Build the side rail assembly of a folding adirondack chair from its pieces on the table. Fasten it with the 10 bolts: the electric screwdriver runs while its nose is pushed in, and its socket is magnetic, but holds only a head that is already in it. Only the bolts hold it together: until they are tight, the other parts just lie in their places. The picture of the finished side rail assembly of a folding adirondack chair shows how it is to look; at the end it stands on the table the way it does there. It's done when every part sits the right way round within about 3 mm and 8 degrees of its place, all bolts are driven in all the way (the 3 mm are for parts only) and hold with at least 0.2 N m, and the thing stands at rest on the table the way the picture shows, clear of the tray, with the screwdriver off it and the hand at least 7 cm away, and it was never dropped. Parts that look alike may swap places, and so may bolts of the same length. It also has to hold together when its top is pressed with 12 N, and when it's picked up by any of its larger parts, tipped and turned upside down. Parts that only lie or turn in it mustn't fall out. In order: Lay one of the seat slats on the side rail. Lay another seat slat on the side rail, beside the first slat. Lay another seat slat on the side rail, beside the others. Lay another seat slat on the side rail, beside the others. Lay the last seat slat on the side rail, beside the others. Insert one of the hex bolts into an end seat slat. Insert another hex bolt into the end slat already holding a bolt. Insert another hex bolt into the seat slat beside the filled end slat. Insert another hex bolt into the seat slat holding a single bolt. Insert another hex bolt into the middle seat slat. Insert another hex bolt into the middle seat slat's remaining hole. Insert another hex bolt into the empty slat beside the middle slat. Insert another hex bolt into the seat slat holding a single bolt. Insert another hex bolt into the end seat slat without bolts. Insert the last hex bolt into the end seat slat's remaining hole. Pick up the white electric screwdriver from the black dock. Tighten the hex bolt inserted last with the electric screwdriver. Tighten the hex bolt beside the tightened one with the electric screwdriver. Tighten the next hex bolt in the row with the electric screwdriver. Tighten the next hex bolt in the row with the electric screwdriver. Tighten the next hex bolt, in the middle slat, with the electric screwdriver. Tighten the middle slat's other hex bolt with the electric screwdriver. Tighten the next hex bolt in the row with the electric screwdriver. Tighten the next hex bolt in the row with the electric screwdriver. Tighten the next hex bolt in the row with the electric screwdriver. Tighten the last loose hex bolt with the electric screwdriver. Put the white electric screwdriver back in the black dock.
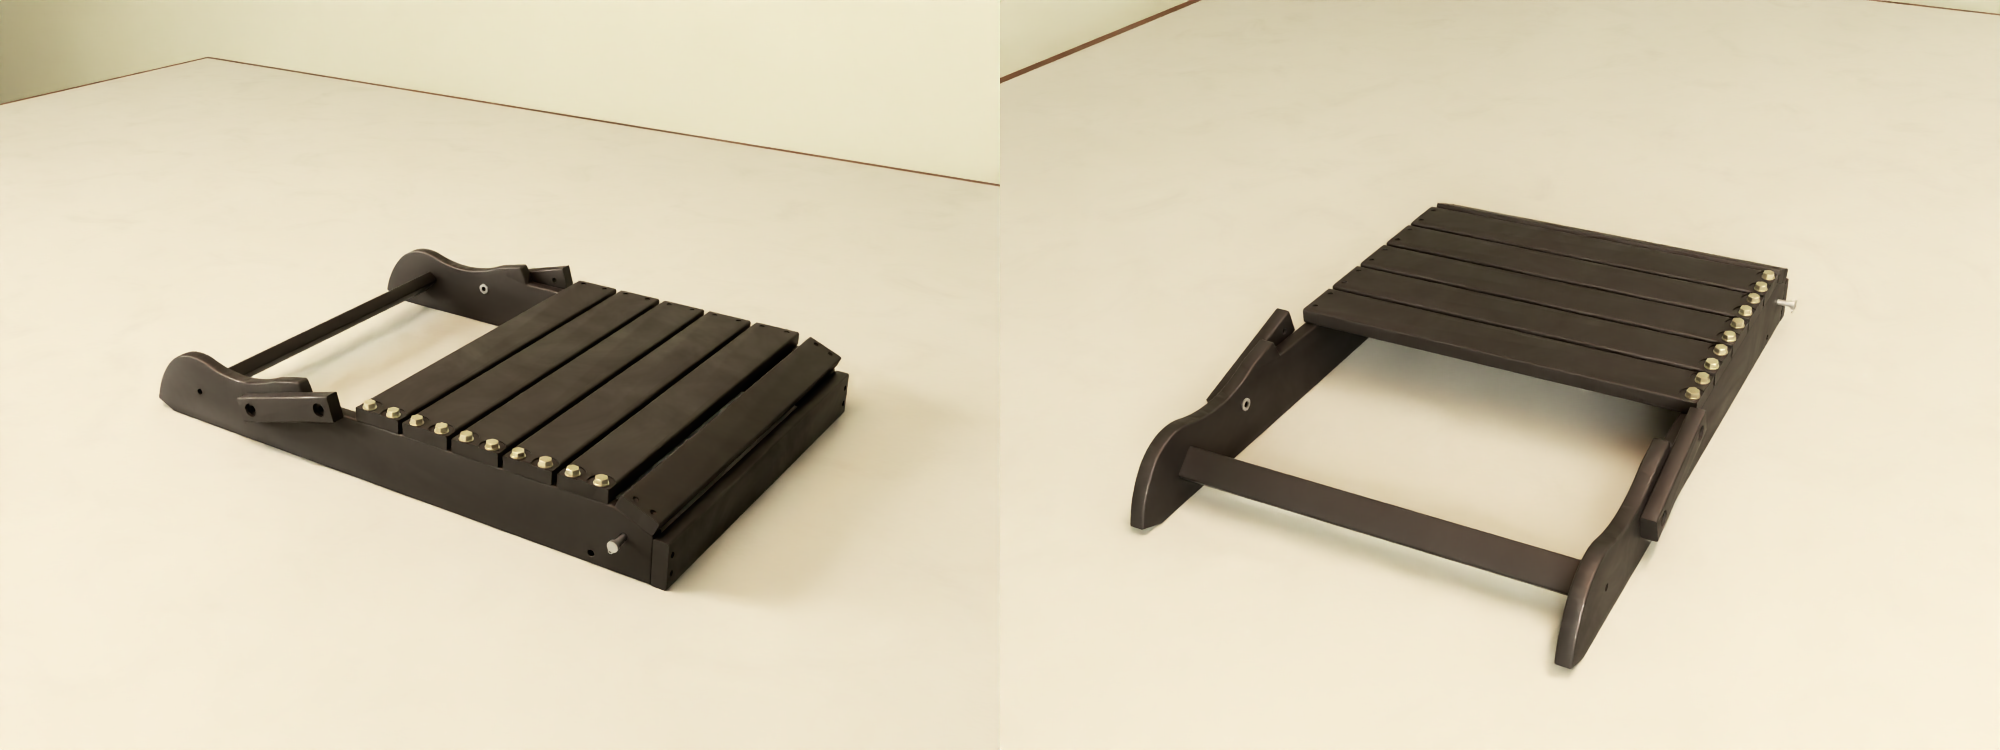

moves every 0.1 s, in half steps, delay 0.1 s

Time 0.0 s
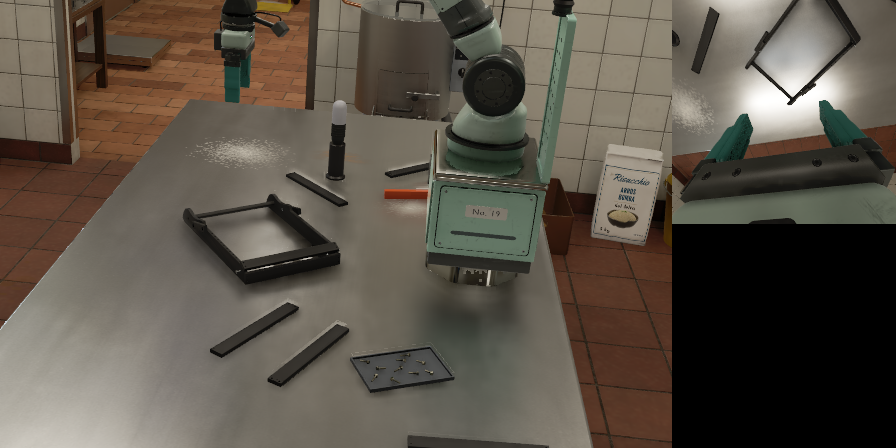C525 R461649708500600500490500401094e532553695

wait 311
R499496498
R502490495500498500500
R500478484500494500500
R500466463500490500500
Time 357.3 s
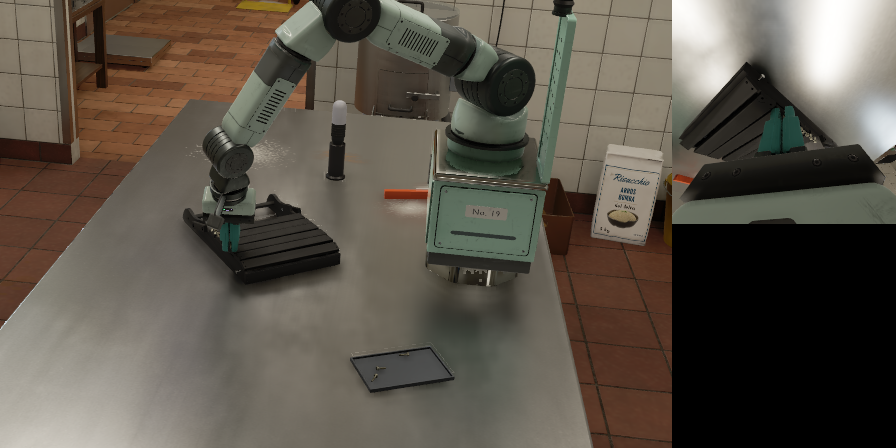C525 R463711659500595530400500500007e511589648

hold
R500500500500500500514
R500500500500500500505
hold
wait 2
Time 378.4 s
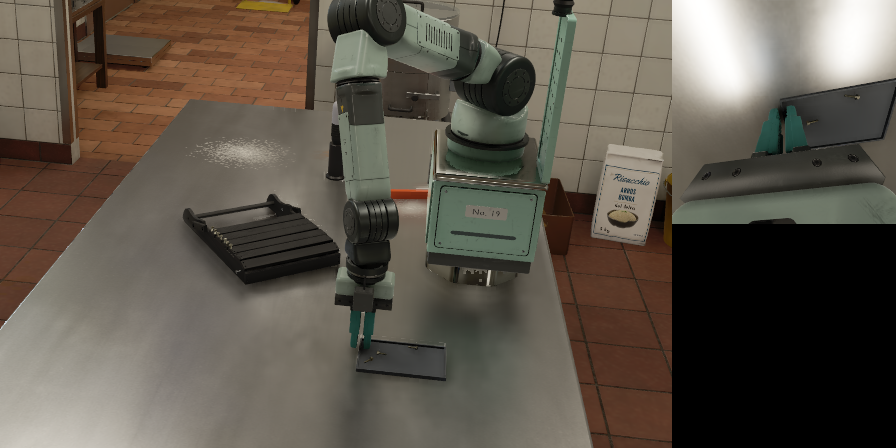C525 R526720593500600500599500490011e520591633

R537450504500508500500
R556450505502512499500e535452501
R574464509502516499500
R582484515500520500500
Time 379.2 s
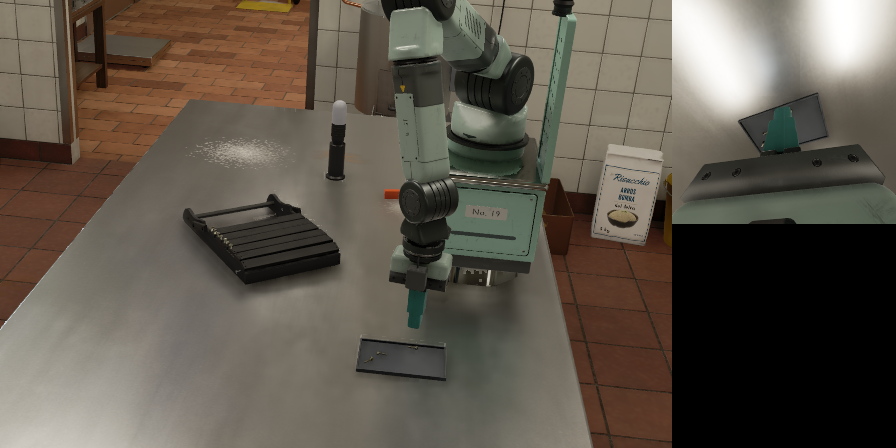C525 R550713598500600500596500471000e539577625

R509514504502502499500
hold
R500500500
hold
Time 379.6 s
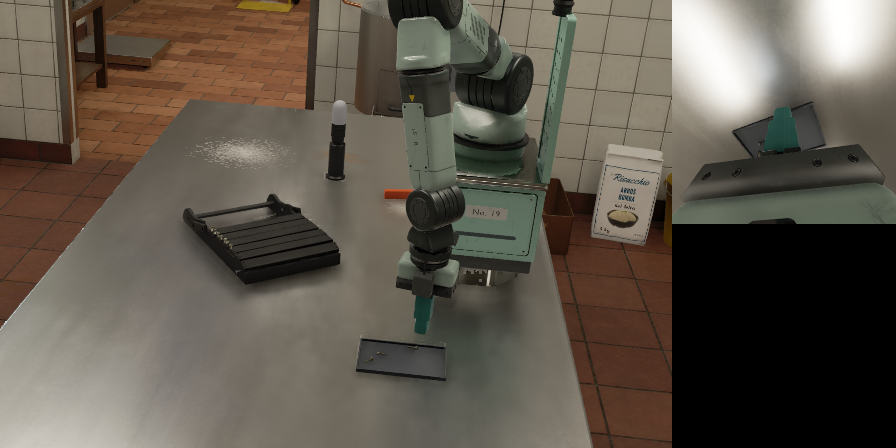C525 R552715599500600501595500470000e542579621

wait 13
R500504500
R499510498
R499518498
R499524498
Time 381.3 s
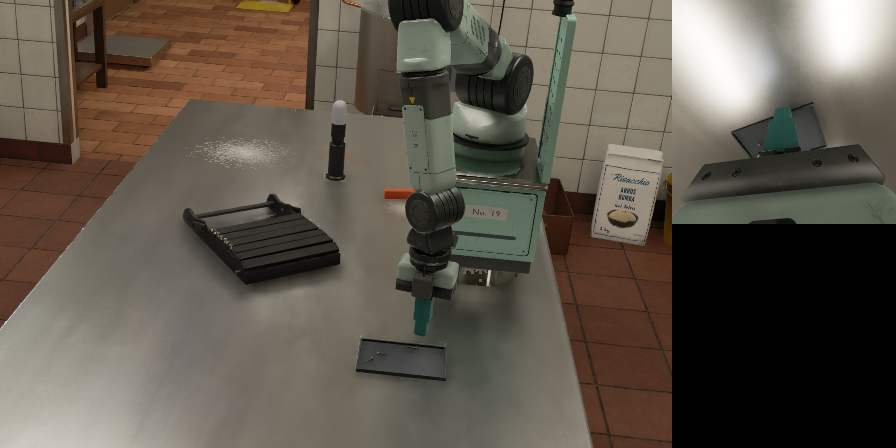C525 R551717599500600501595500470000e542580621

R499524498
R497516499
R497508499
R499504498
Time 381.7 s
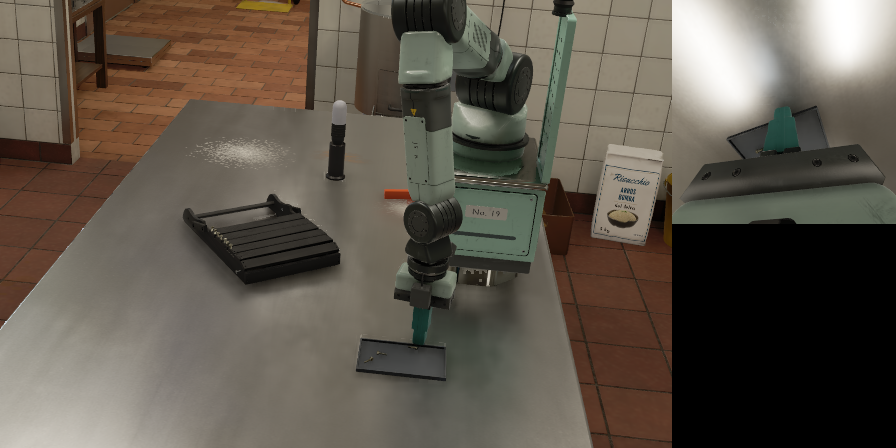C525 R551721598500600501595500470000e543583617

R500502496
R499502494
R498502492
R499502489
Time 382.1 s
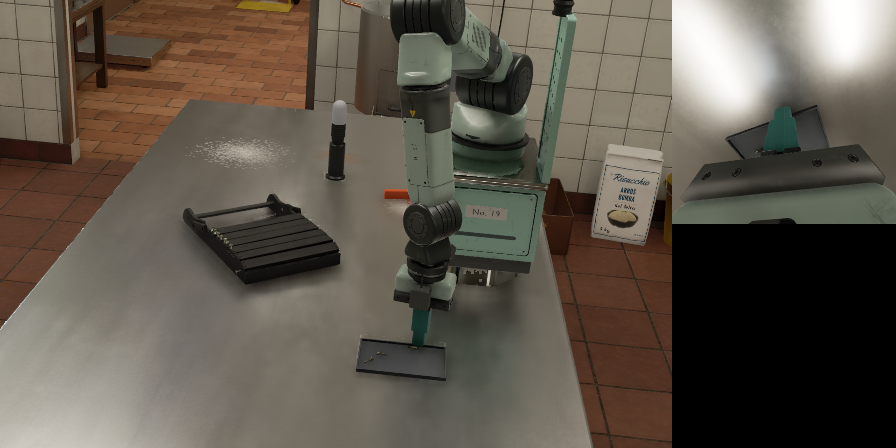C525 R551721598500600501595500470000e543584617

R497502490
R498500488
hold
R498498497
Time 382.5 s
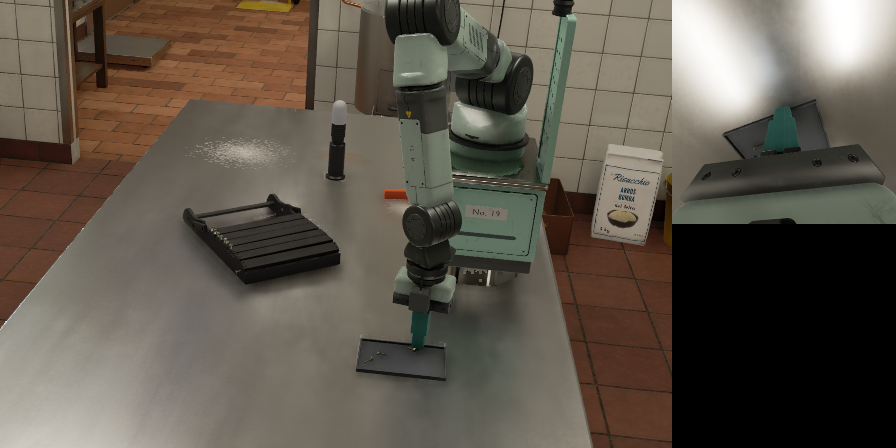C525 R550721595500600501595500470000e541585618

R498490501
R501482506
R503478510
R504476507
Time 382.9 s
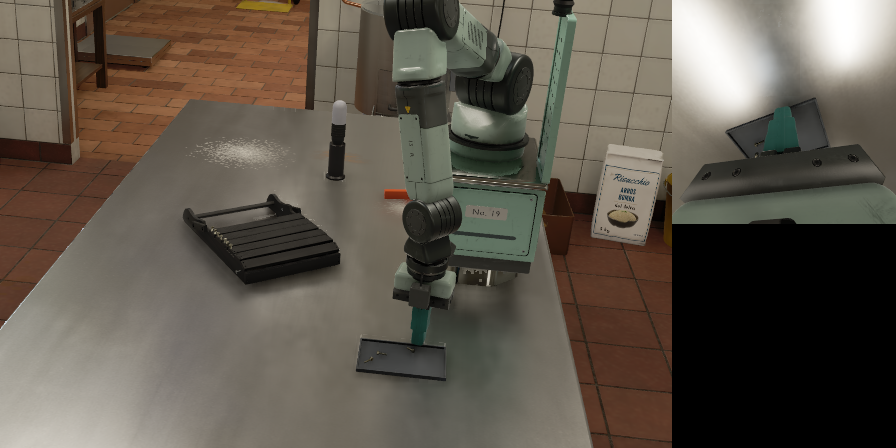C525 R550719596500600501595500470000e541583619

R503484505
R501492502
hold
hold
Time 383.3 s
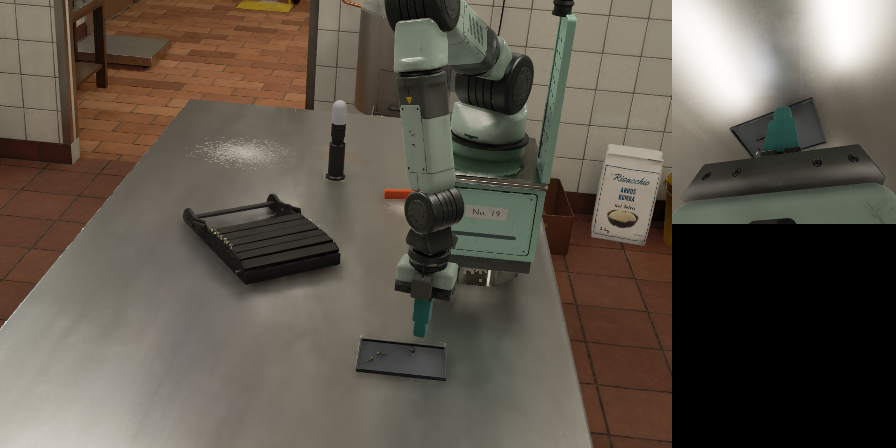C525 R551716597500600500595500470000e541580621

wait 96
R500498500
R499492498503496505500
R499484494510488510520
R503476489519476517500
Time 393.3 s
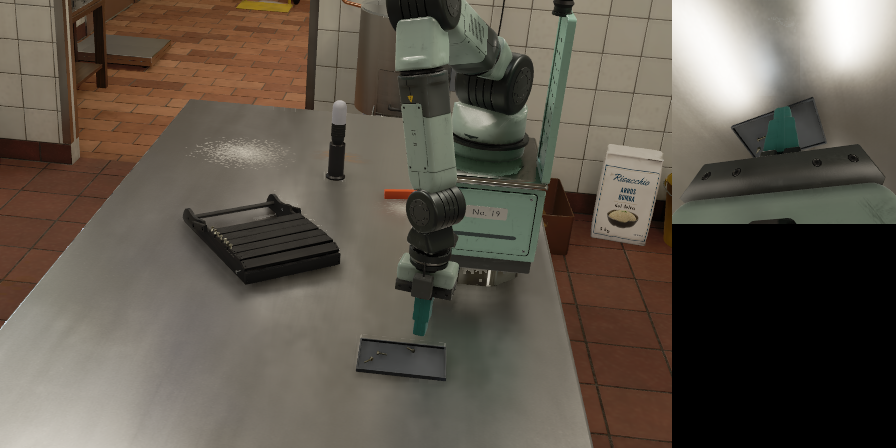C525 R551715597498600502596503472000e541580621

R502472487532466523500
R504474482544456528500
R503482480552450530500
R504490479561446527500
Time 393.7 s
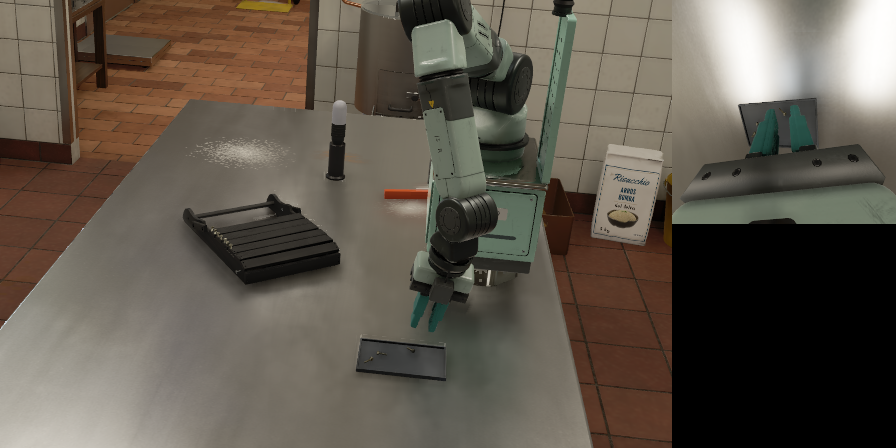C525 R551709593478595524597522501020e546581617

R502498478567450522500
R501506477571454512500
R497516479572462505500
R497526486566472499500
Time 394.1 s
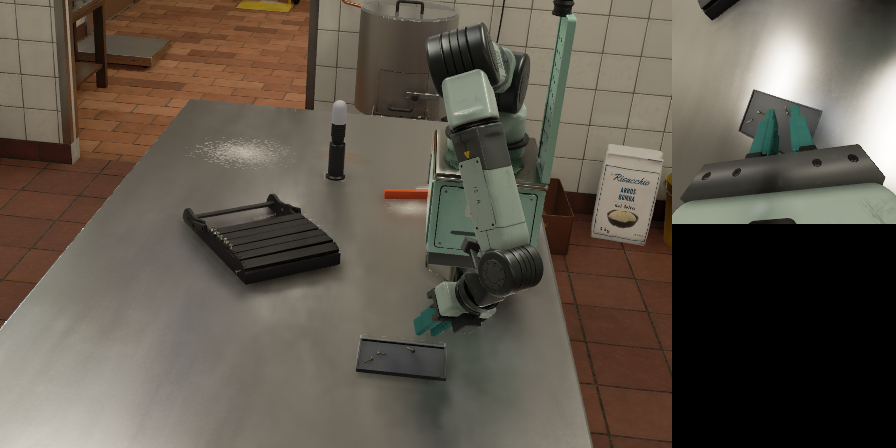C525 R551709589455572552587522545020e557598604

R495530491555482496500
R495528496536490498500
R496522498520494498500
R497510499507498501500
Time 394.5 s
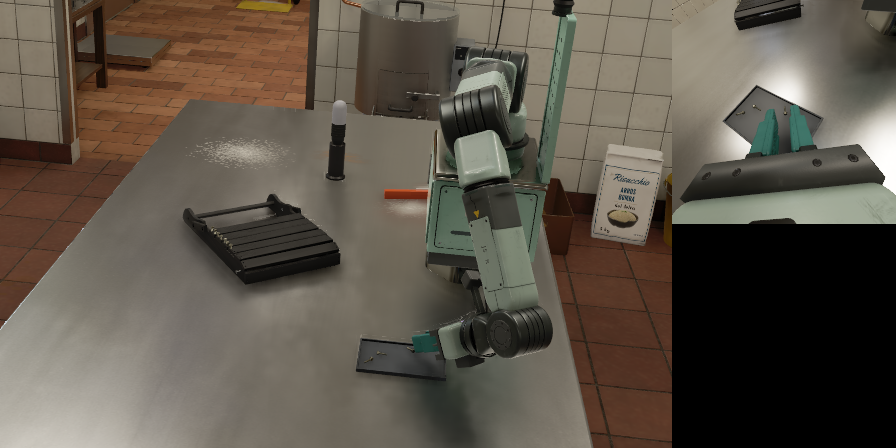C525 R551715587449553568581501559020e563620597

hold
R500500500500500500500
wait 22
R499502503500500500493
R497504506
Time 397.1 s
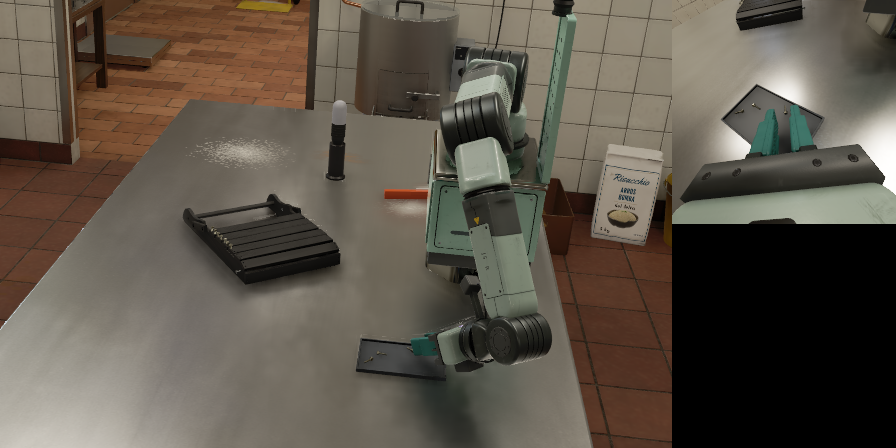C525 R551715587449551569581500559020e564623597

R493504511
R487506517
R484510521
R488512519
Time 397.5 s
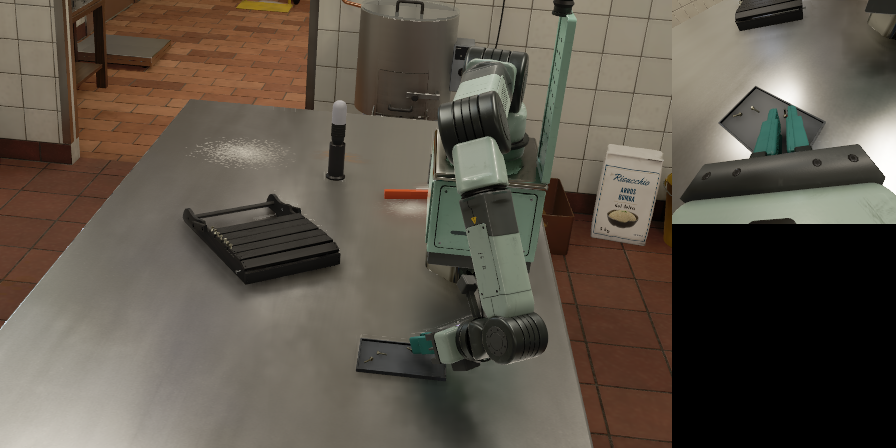C525 R549717590449551569581500559013e562622597

R492510514
R497508506
R497506502
hold
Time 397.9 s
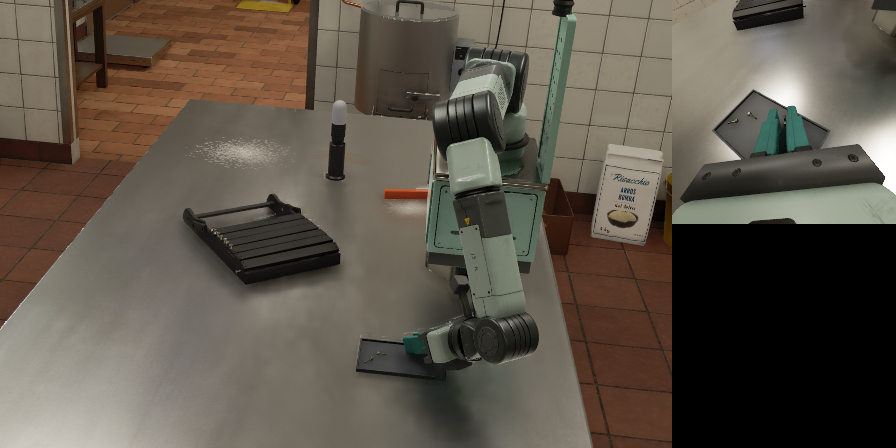C525 R547718592449551569581500559013e561623597

R498504501
hold
R500502500
hold
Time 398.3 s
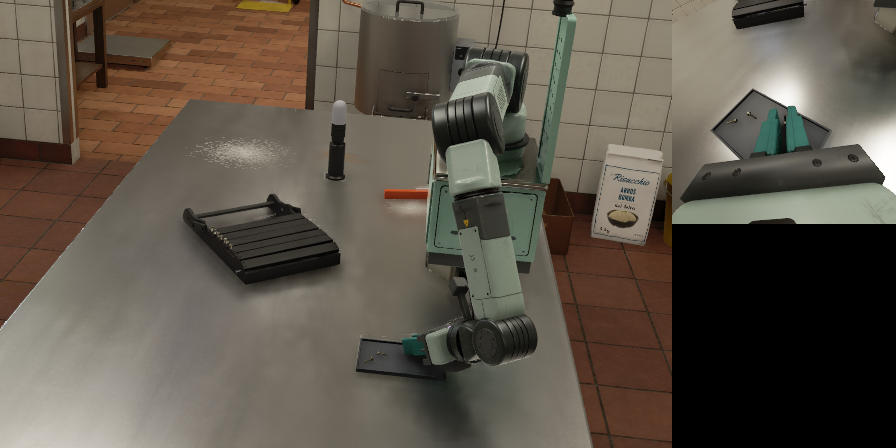C525 R547719592449551569581500559013e561623597

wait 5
R500502500500498500496
hold
R500502500500500500500
R501502502500502500497
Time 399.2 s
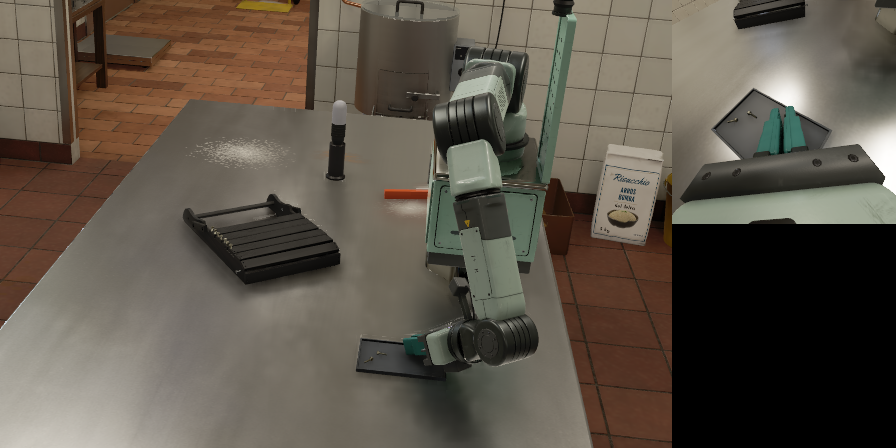C525 R547719592449551569580500560008e561623597

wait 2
R500500500
hold
R500498500
R500494500
R500492500
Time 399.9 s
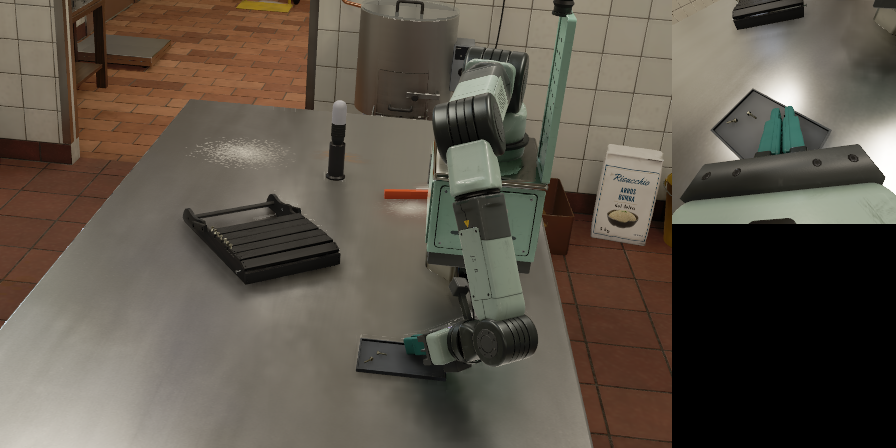C525 R547719592449551569581500559006e561623597

hold
hold
hold
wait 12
R498492501498502501500
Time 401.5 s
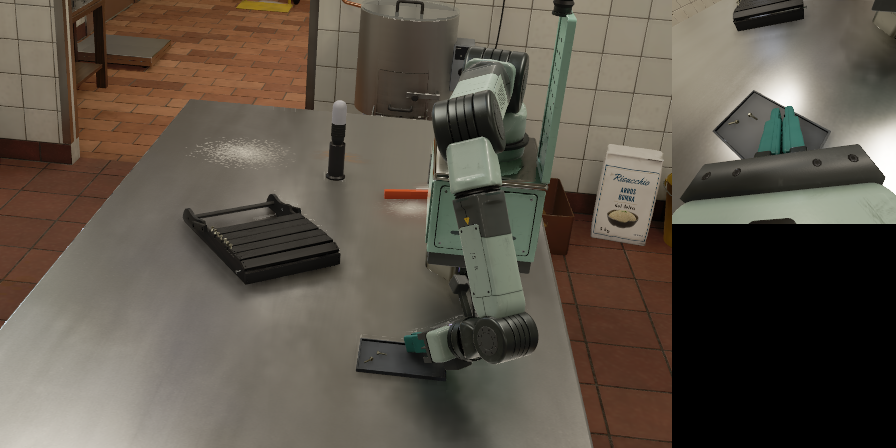C525 R547718592449551569581500559006e561622597

R494482501497504502500
R480464505490514506500e472460511
R465448511481526511500
R444438515472540520500
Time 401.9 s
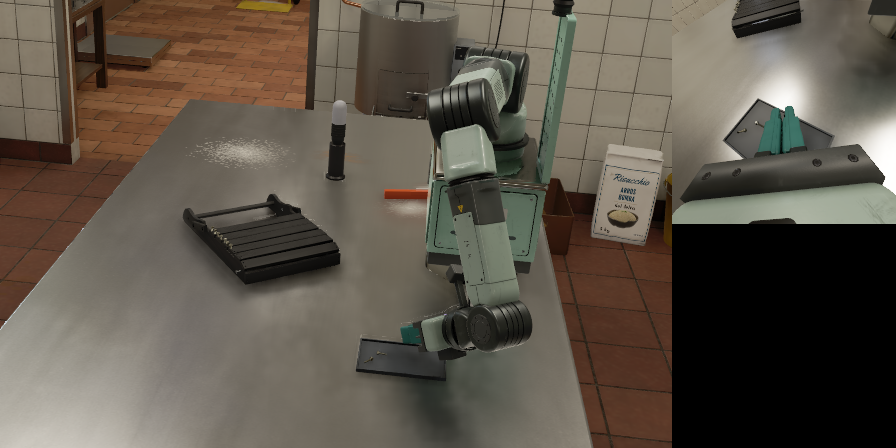C525 R544713593452553570584506553006e559618599

R427440518466554529500
R416446522462564535500
R415458525463568537500
R412468531465572540500
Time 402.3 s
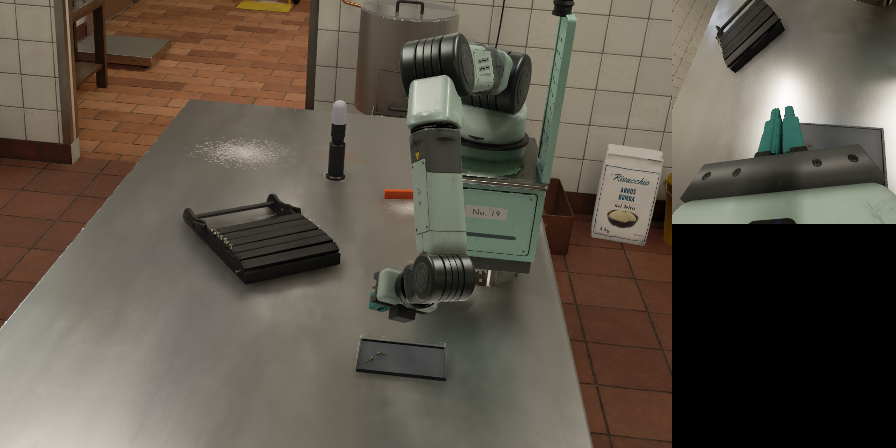C525 R529701597468562571593534513006e548603606

R410474540466576542500
R412480543468576541500
R415484541471574542500
R421486543474574543500e458472547
